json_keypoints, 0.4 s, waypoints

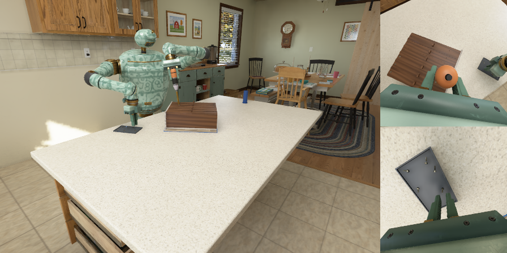R 576 -157 798, 0 0 -100, -67 75 0, 13. L 538 117 1056, 56 0 -83, -22 -97 -14, 35. Base. Camera 1854 -268 1240, -88 33 -35, 35 94 0
{"right": {"points": [576.1, -157.2, 918.1, 586.9, -169.7, 798.1, 565.0, -145.1, 798.1]}, "left": {"points": [470.7, 117.4, 1156.1, 531.6, 90.4, 1052.6, 543.5, 143.5, 1060.3]}, "base": [0.0, 0.0, 0.000]}

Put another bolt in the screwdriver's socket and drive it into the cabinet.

{"right": {"points": [575.8, -157.5, 918.5, 586.6, -169.9, 798.5, 564.7, -145.3, 798.5]}, "left": {"points": [468.9, 115.7, 1155.1, 533.8, 105.7, 1054.2, 538.1, 125.0, 1057.0]}, "base": [0.0, -0.1, 0.000]}
